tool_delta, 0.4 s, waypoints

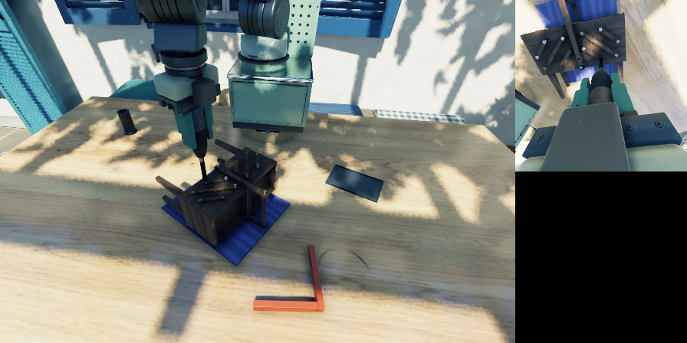R -111 257 392, -1 100 0, -60 0 -80, 32. Camera 502, 1 66 75, 100 -1 0

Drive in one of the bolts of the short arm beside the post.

R501500503500500500490
